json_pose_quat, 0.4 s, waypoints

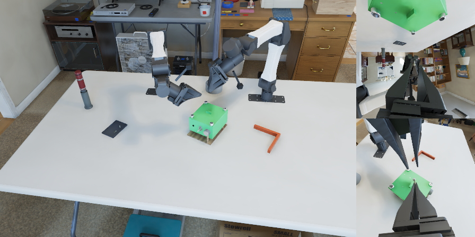R 373 -41 223, -9 81 -58, 93 28 24, 1. L 354 9 240, 39 -75 -53, 92 30 25, 20. Camera 1448 96 979, -75 -17 -64, -18 98 -5
{"right": {"position": [0.373, -0.041, 0.223], "rotation": [0.291, -0.485, -0.745, -0.353], "gripper": 0.001}, "left": {"position": [0.354, 0.009, 0.240], "rotation": [0.446, 0.561, 0.672, -0.186], "gripper": 0.020}}

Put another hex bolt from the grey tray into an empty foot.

{"right": {"position": [0.369, -0.013, 0.221], "rotation": [0.298, -0.468, -0.750, -0.361], "gripper": 0.000}, "left": {"rotation": [0.447, 0.561, 0.671, -0.186]}}
